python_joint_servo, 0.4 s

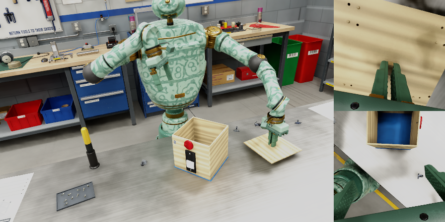R joints 89 40 -55 118 141 -132 70, 430 -142 369, 15 21 -97, 82 -58 0, 110. L joints 74 30 -83 51 102 -88 -33, 597 294 44, 0 0 -100, -99 -16 0, 7. Torso joints 329. Base. Camera 1366 -355 730, -87 19 -46, 26 96 -9
right.servo_j([1.557, 0.705, -0.968, 2.062, 2.468, -2.309, 1.214])
right.gripper.move(0.110)
left.servo_j([1.296, 0.515, -1.452, 0.888, 1.787, -1.528, -0.581])
left.gripper.move(0.007)
torso.move(0.329)
base.move(0.000, 0.000, 0.000)

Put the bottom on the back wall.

left.servo_j([1.403, 0.595, -1.402, 1.097, 1.894, -1.756, -0.844])
left.gripper.move(0.000)
